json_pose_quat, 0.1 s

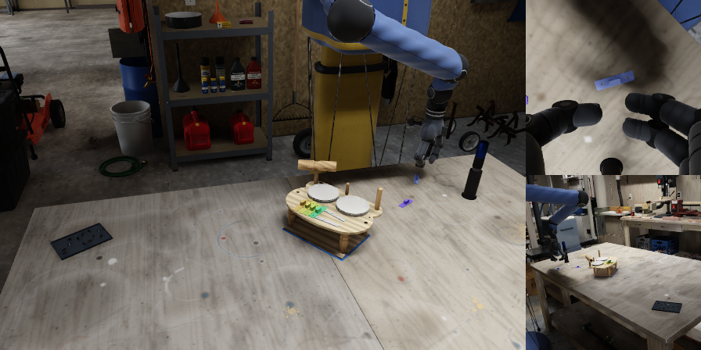R 514 21 73, 0 0 -100, -59 80 0, 22, tips 0 -23 158, 15 21 160, -15 21 160. Base. Camera 1686 -843 793, -84 20 -50, 23 97 0
{"arm": {"position": [0.514, 0.021, 0.073], "rotation": [0.000, 0.312, -0.950, -0.002], "gripper": 0.022, "thumb": [0.000, -0.023, 0.158], "index": [0.015, 0.021, 0.160], "middle": [-0.015, 0.021, 0.160]}, "base": [0.000, 0.000, 0.000]}

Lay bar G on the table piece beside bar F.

{"arm": {"position": [0.511, 0.019, 0.053], "thumb": [0.000, -0.024, 0.158]}}
